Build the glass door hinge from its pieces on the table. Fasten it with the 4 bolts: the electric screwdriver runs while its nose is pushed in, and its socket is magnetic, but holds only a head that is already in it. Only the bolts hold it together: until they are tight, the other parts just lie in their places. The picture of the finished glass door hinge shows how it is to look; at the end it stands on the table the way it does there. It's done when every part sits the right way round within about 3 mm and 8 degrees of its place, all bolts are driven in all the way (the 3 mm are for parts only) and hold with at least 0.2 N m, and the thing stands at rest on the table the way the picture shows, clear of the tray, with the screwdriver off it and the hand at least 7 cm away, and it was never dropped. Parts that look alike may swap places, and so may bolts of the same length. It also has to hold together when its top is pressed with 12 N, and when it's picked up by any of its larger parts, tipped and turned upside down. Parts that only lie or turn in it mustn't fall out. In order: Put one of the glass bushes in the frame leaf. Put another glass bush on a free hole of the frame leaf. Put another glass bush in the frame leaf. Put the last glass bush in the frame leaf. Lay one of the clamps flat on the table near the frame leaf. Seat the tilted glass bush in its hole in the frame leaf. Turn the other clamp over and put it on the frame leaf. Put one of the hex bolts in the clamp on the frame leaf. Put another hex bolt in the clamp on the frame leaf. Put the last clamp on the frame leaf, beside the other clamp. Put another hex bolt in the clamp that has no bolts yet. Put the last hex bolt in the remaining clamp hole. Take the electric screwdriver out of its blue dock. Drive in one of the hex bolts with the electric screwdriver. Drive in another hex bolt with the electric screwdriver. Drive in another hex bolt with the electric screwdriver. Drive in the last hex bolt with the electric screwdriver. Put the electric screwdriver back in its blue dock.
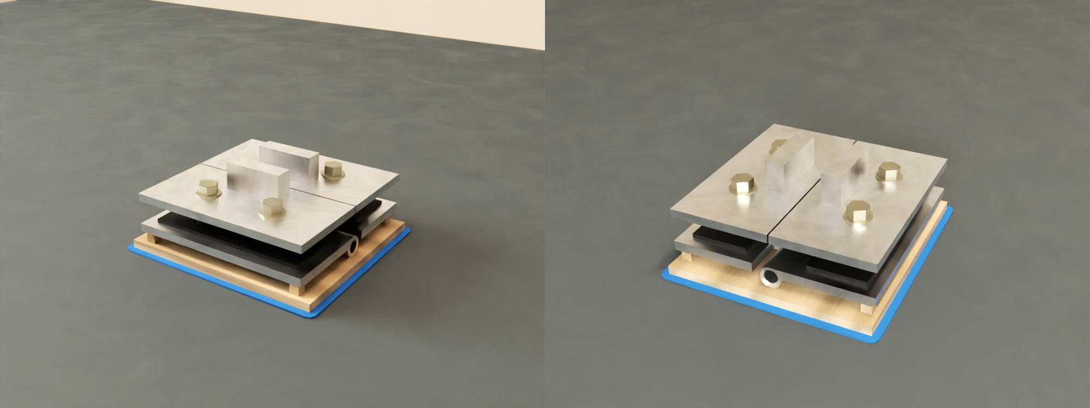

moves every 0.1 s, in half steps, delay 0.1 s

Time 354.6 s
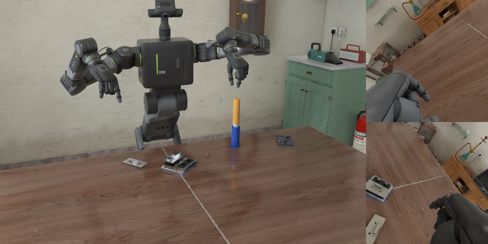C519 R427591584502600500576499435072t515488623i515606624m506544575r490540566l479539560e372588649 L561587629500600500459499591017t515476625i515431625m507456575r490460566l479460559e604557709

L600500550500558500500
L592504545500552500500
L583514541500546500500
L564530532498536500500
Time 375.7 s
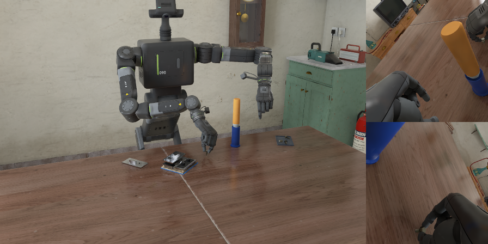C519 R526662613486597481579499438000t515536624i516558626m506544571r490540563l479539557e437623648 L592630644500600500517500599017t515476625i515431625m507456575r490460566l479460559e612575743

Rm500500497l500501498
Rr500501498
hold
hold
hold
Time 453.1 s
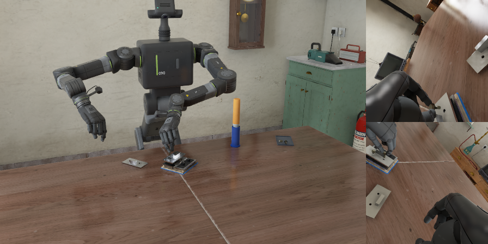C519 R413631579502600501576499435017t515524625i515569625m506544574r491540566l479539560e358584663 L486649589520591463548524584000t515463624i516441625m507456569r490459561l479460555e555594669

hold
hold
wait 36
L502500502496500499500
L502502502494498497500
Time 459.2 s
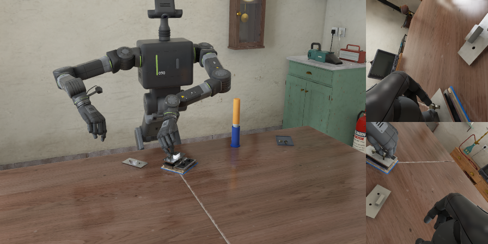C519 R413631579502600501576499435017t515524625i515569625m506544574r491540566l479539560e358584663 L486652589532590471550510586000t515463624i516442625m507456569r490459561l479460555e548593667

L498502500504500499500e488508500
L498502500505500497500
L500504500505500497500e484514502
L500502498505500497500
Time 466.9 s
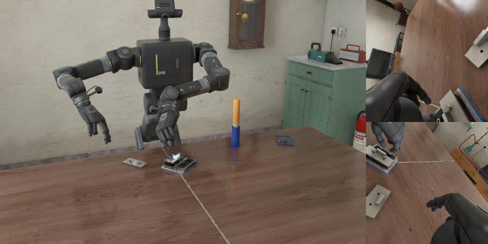C519 R413631579502600501576499435096t515488623i523606624m506606626r491540566l479539560e358584663 L486643588535590476550503587007t515469624i515438626m506456574r490460566l479461559e546590666

Rt500506502i500498501m500498500 Lt500501500i500499500
R503498505498494500500t500512502i500492501m500493500 L507492507500498502500t500507500i500493500
R507500505498486500500t500516501i500488501m500488500 L516482513501498504500
R515502506500476502500t500511500i500488500m500489500 L531470521503496505500
R525504510500464502500t500508500i500490500m500489500 L546458529505494507500
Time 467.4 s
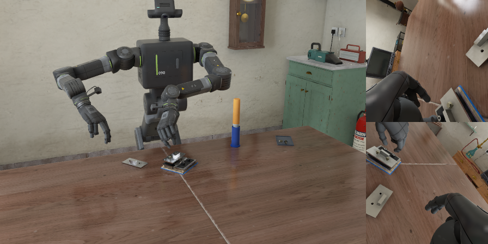C519 R414631580502600500580498440079t515502625i523595626m506597626r491540566l479539560e359584662 L488641590534591477549503587016t515475624i515432626m506456575r490460566l479461559e548589666

R530508513500452500500t500510500i500489500m500488500 L563450538506490511500
R534512515500446500500t500513500i500489500m500488500 L576444542508488513500e579474524
R540514518500442500500i500489500m500488500 L580438547508488513500
R542514519500440500500t500509500i500489500m500488500 L577432550508488513500
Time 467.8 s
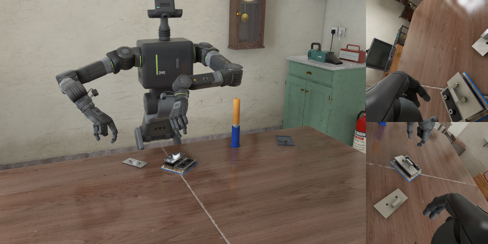C519 R420634582501600501595499470053t515514625i523581626m506583626r491540566l479539560e363588658 L500631597529594483543503590017t515476624i515431626m506456575r490460566l479461559e562586670

R542514519500440500500t500509500i500489500m500488500 L573432552508488511500
R538512516500440500500t500508500i500494500m500494500 L571428549508488511500
R538512516500440500500t500504500i500496500m500495500 L574430548508488513500e568468543
R540512516500440500500t500502499i500497499m500497499e553506460 L574436548508490513500
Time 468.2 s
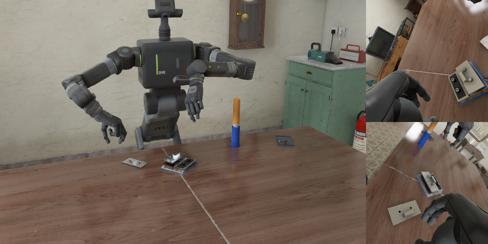C519 R428637585501600501599498513031t515524625i523570626m506571626r491540566l479539560e373592650 L515618607521597490535502594017t515476624i515431626m506456575r490460566l479461559e578580678

R540514518500440502500i500498500m500498500 L576438546506488513500
R540512516500440502500t500501500 L576438546506488515500
R540516518500440500500 L572442543506488513500
R540514516500440500500 L569444541506490513500
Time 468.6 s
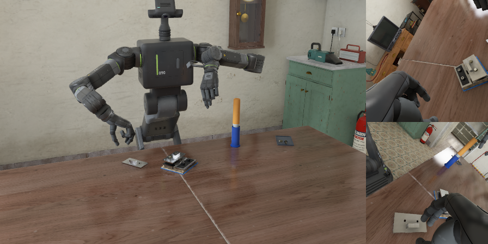C519 R437641588500600501585499553028t515525624i523568626m506568626r491540566l479539560e384594642 L530605616512599495527502596017t515476624i515431626m506456575r490460566l479461559e591575688

R536514516500446500500 L565448540504492511500
R531510511500452502500 L562450542504492511500
R523508510500464502500 L555454539504492511500
R515504506500476500500 L545460533503492509500
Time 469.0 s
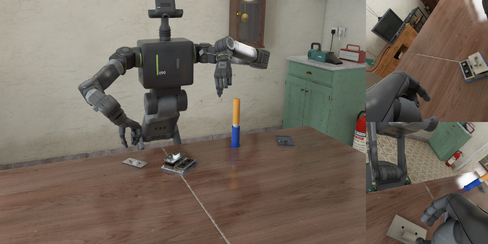C519 R444644591500600501557499582028t515526625i523568626m506568626r491540566l479539560e397595636 L544594625503600499520501598017t515476624i515431626m506456575r490460566l479461559e601572702

R507500505500488500500 L535470524503494507500
R502498502 L522478516e511488520
L511488508
hold
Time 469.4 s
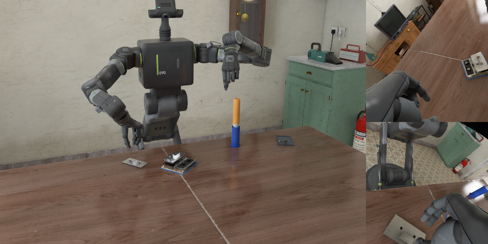C519 R445644591500600501553499585028t515526625i523568626m506568626r491540566l479539560e399595635 L549589629500600500517500598017t515476624i515431626m506456575r490460566l479461559e604569707

L500498502
hold
hold
hold
L500498502
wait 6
R500502502
R500508502
R502518502
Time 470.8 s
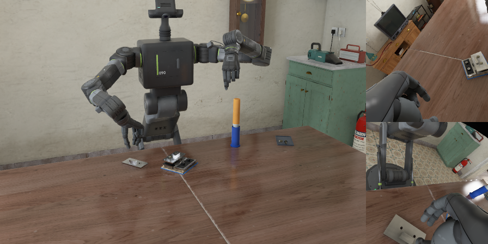C519 R445645591500600501553499585028t515526625i523568626m506568626r491540566l479539560e399595635 L549589629500600500517500598017t515476624i515431626m506456575r490460566l479461559e604569707

R502526500
R500534500
R498542498
R498544500
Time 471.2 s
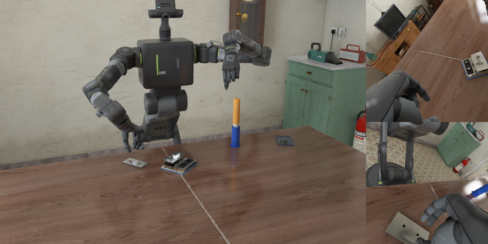C519 R445651591500600501553499585028t515526625i523568626m506568626r491540566l479539560e401598635 L549589629500600500517500598017t515476624i515431626m506456575r490460566l479461559e604569707

R498540502
R500532502
R500526502
R500520502
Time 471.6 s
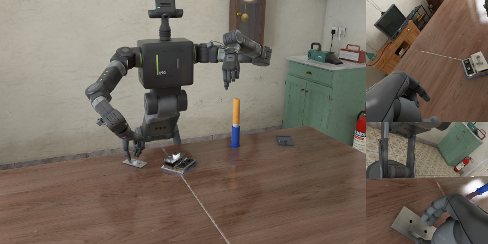C519 R445659590500600502553499585028t515526625i523568626m506568626r491540566l479539560e404600636 L549589629500600500517500598017t515476624i515431626m506456575r490460566l479461559e604569707

R500516502
R500512502
R500508502
Re500494498
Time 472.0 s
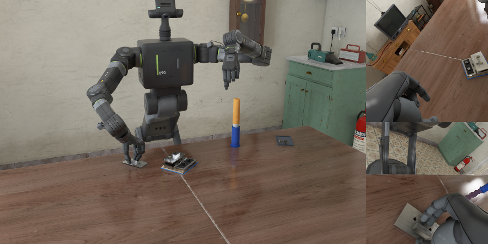C519 R445663590500600501553499585028t515526625i523568626m506568626r491540566l479539560e404601636 L549589629500600500517500598017t515476624i515431626m506456575r490460566l479461559e604569707

R500500502
hold
hold
Rt500506500i500494500m500494500
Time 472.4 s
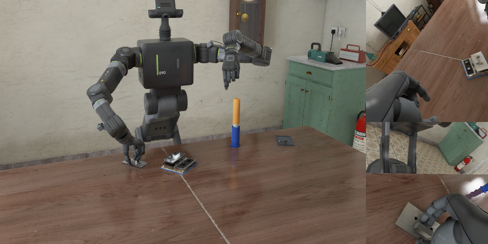C519 R445663590500600501553499585028t515526625i523568626m506568626r491540566l479539560e404601636 L549589629500600500517500598017t515476624i515431626m506456575r490460566l479461559e604569707

hold
Rt500506500i500494500m500494500
Rt500505500i500494500m500494500
Rt500505500i500494500m500494500
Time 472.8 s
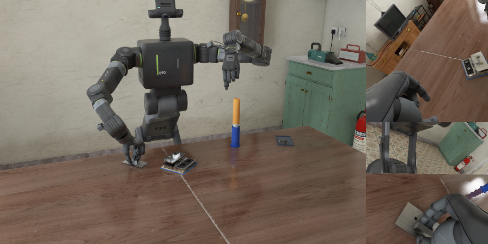C519 R445663590500600501553499585015t515532625i523562626m506562626r491540566l479539560e404601636 L549589629500600500517500598017t515476624i515431626m506456575r490460566l479461559e604569707

Rt500505500i500494500m500494500
Rt500505499i500497499m500496499
Ri500496498
Rt501511496i499494497m500495497r499500498l500500498
Rt501516494i498491497m500492496r500500497
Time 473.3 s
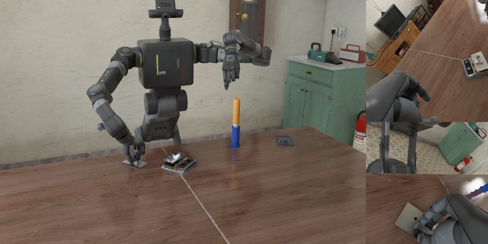C519 R445663591500600501553499585007t515535625i524557626m506557626r491540566l479539560e404601636 L549589629500600500517500598017t515476624i515431626m506456575r490460566l479461559e604569707

Rt502517494i498490497m499491496l501500497
Rm499491496r500500497
Rr500500497l501501497
hold
Rr500500497l500500498
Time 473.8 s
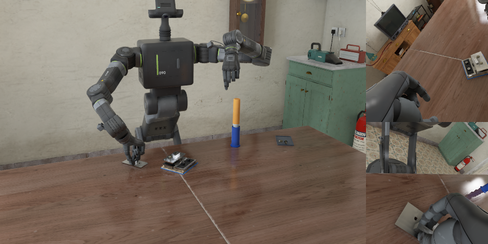C519 R445663591500600501553499585005t515536624i524557626m506557626r490540562l479539556e404601636 L549589629500600500517500598017t515476624i515431626m506456575r490460566l479461559e604569707

Rl500500498
Rr500501497l500500498
Rl500501498
Rt502517494
R500494502r499501499l500501499
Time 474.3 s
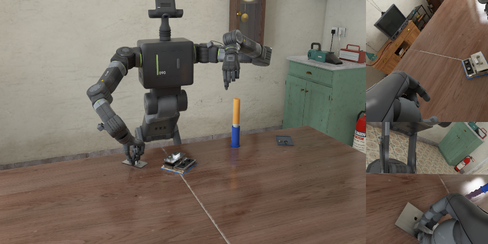C519 R445663591500600501553499585005t515536624i524557626m506557626r491541558l479540552e404601636 L549589629500600500517500598017t515476624i515431626m506456575r490460566l479461559e604569707

R498488502r499501499l500501499
R500478502500502500500
R506466503500504500500r500501499
R514456502498510500500
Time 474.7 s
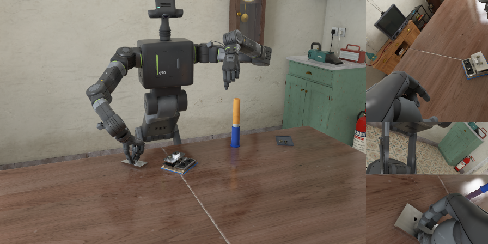C519 R445661590500600501554499584005t515536624i524557626m506557626r490542557l478542551e403600636 L549590629500600500517500598017t515476624i515431626m506456575r490460566l479461559e604569707

R524450502498520500500r500501499
R536446500498530502500
R549446497498538502500
R555448494498542502500
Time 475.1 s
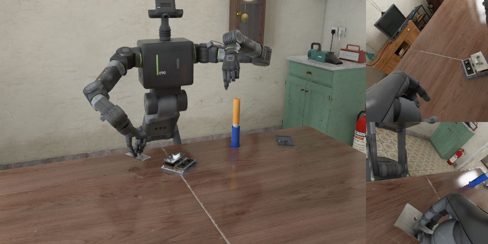C519 R450653590499600500564500577005t515536624i524557626m506557626r490543556l478542551e400598636 L549589629500600500517500598017t515476624i515431626m506456575r490460566l479461559e604569707

R557452495497546504500
R557458495497546504500
R555466496498546502500e496492499
R555478498498548502500
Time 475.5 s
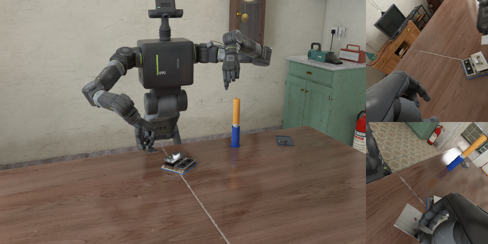C519 R461644589496600499585504553005t515536624i524557626m506557626r490543556l478542551e400597636 L549589629500600500517500598017t515476624i515431626m506456575r490460566l479461559e604569707

R555488496497548504500
R557496497497546504500
R559498497499546504500
R557500497499546504500i498490496
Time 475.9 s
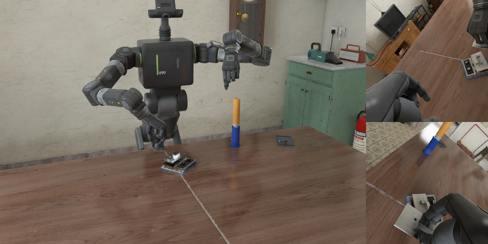C519 R474641587493600500598507518005t515536624i524557626m506557626r490543556l478542551e401597635 L549589629500600500517500598017t515476624i515431626m506456575r490460566l479461559e604569707

R559502495499548504500
R559504495499548504500
R557506495499546504500
R557508495499546504500
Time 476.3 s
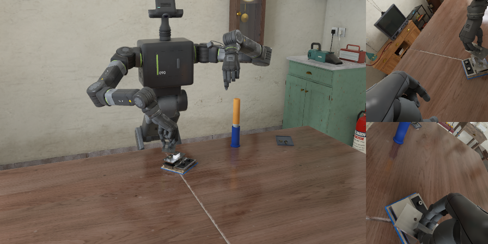C519 R484643586490599503599510489005t515536624i524556626m506557626r490543556l478542551e406598634 L549589629500600500517500598017t515476624i515431626m506456575r490460566l479461559e604569707

R557510495499546504500
R549516495499540504500
R543520496500534502500
R529522498500524502500
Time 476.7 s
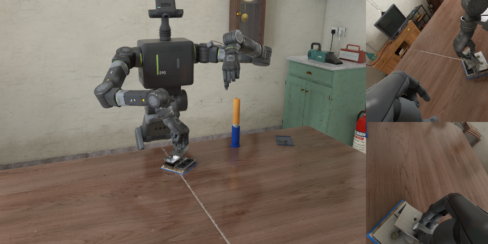C519 R496646585488599507589513457005t515536624i524556626m506557626r490543556l478542551e417600633 L549590629500600500517500598017t515476624i515431626m506456575r490460566l479461559e604569707

R518524501500514500500e518504499
R508520501500506500500
R502514500
R500504500
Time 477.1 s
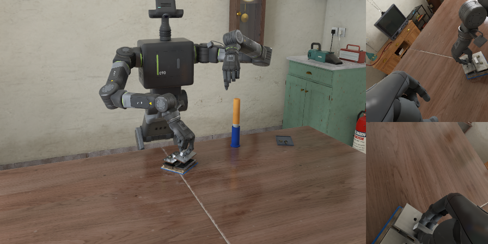C519 R500651585488599509584514448005t515536624i524556626m506557626r490543556l478542551e419601633 L549590629500600500517500598017t515476624i515431626m506456575r490460566l479461559e604569707

R498500502
hold
hold
hold
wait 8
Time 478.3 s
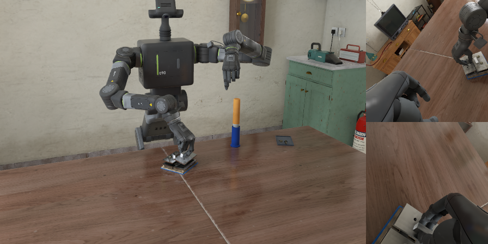C519 R500652585488599508585514449005t515536624i524556626m506557626r490543556l478542551e419601633 L549590629500600500517500598017t515476624i515431626m506456575r490460566l479461559e604569707

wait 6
R498498502498502498500t503517494
R498502502
R496504501499502496500
R496504501497502495500
R496504499497502495500
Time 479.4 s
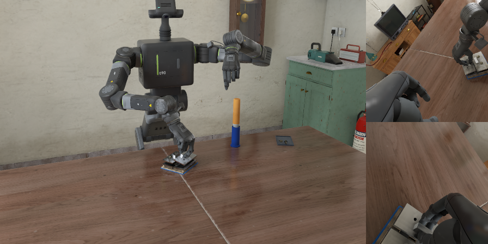C519 R500653585491599508584512447005t516536624i524556626m506557626r490543556l478542551e418602634 L549590629500600500517500598017t515476624i515431626m506456575r490460566l479461559e604569707

R498504500
R496504501
hold
R496498501
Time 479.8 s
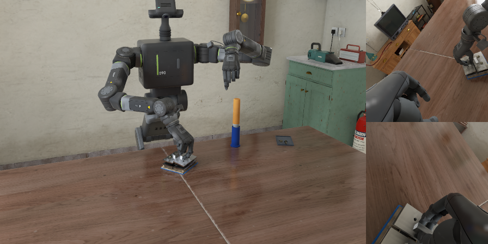C519 R499655585492599507584510447005t516536624i524556626m506557626r490543556l478542551e417603635 L549590629500600500517500598017t515476624i515431626m506456575r490460566l479461559e604569707

R496498501
R497498504
R499498506
R499498506
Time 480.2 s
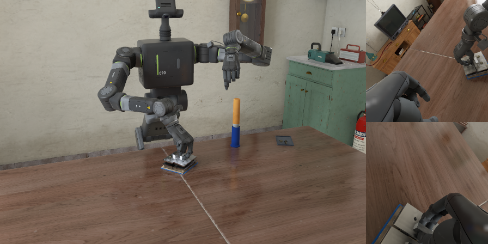C519 R499655585492599507584510447005t516536624i524556626m506557626r490543556l478542551e417603635 L549589629500600500517500598017t515476624i515431626m506456575r490460566l479461559e604569707

R497498506
R495496503500498500500
R494496501500494500500t502517494
R494496501500494500500
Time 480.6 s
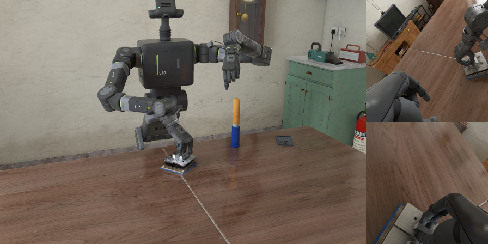C519 R499655585492599507584510447005t516536624i524556626m506557626r490543556l478542551e416603635 L549590629500600500517500598017t515476624i515431626m506456575r490460566l479461559e604569707

hold
R495496503500506500500
R497496506500512498500
R497496506498510498500
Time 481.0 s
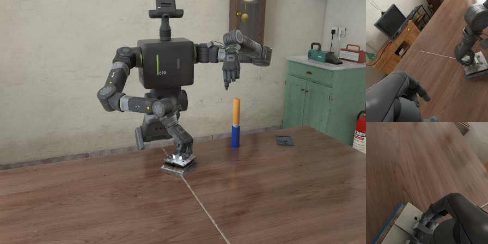C519 R499655585492599507585510448005t516536624i524557626m506557626r490543556l478542551e416604635 L549590629500600500517500598017t515476624i515431626m506456575r490460566l479461559e604569707

R495498503497502495500
R495498503495498493500
R493498503493496491500
R493498503494496489500
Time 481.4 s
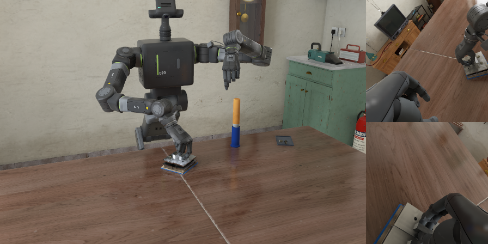C519 R499656585496600504584505445005t515536624i524556626m506557626r490543556l478542551e413605636 L549589629500600500517500598017t515476624i515431626m506456575r490460566l479461559e604569707

R496498501494498489500
R498498502495500491500
R497498504495500491500
R497498504495500491500
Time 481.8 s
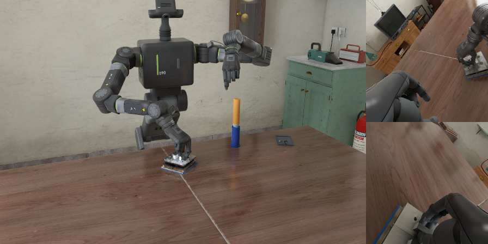C519 R499656585503600501584498446005t515536624i524556626m506557626r490543556l478542551e410607637 L549589629500600500517500598017t515476624i515431626m506456575r490460566l479461559e604569707

R498500502495500493500
hold
hold
hold
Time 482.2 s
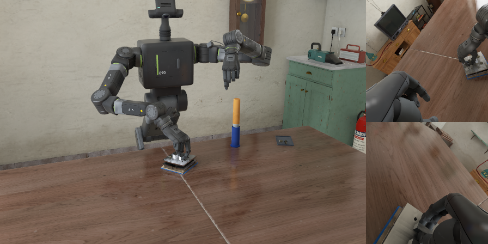C519 R498656586507600498584493446005t516536624i524556625m506556626r490543556l478542551e408608639 L549589629500600500517500598017t515476624i515431626m506456575r490460566l479461559e604569707

hold
hold
hold
hold
hold
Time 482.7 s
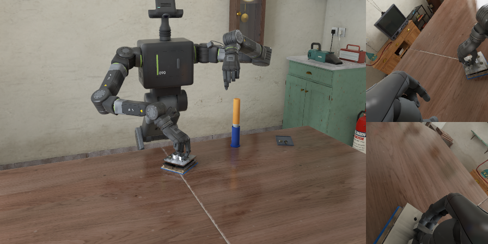C519 R498656586507600498584493447005t516536624i524556625m506556626r490543556l478542551e408608639 L549589629500600500517500598017t515476624i515431626m506456575r490460566l479461559e604569707

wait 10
Rm500493496
R500500502t501508497i499496498m500496498
Rt500499500i500501500m499500500
Rm500501500
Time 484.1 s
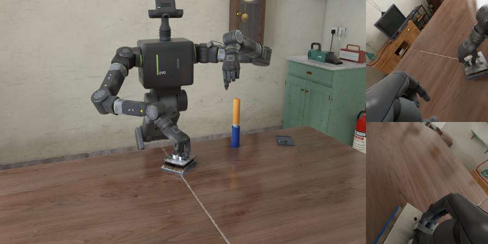C519 R498656586507600498584493446006t515535624i524556625m506556625r490543556l478542551e408608639 L549589629500600500517500598017t515476624i515431626m506456575r490460566l479461559e604569707

Rt500499500i500502500m500502500
Rt500498500i500502500m500503500
Rt500497500i500504500m500504500
Rt500495500i500504500m500504500
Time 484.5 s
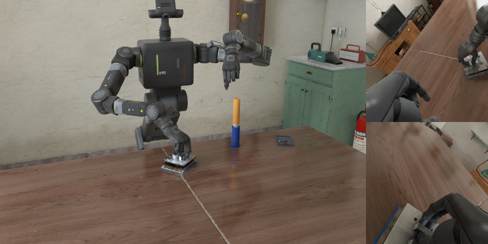C519 R499656586507600498584493447011t515534624i524559625m506560625r490543556l478542551e408608639 L549589629500600500517500598017t515476624i515431626m506456575r490460566l479461559e604569707

Rt500495500
Rt500494500
Rt501494501
R498500500505500507500
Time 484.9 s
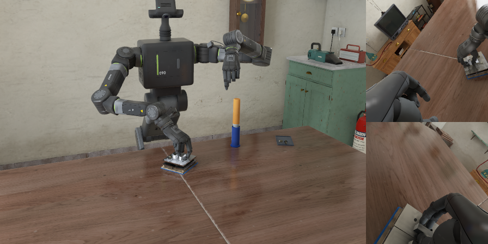C519 R499656585507600498584493447015t515532623i524562625m506562625r490543556l478542551e408608639 L549590629500600500517500598017t515476624i515431626m506456575r490460566l479461559e604569707

R500500500511500520500t501494501
R502498498516500527500t500493501
R502498498514500526500t500492501i500502500m500502500r500500501
R502500500513500522500r500498505l500498504
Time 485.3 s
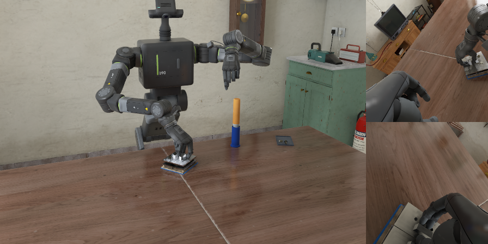C519 R499656585494600506584508447018t516529624i524562625m506562625r490543556l479542551e414605636 L549589629500600500517500598017t515476624i515431626m506456575r490460566l479461559e604569707

R500500500513500520500t499495501i500503500m500502500r500498507l500498506
R500498500513500520500t499495501i500504501m500502500r500498507l500498506
R500498500513500520500i500505501m500502500r500499505l500499504
R500498500511500520500t499495500i500506501m500503500r500500503l500500503
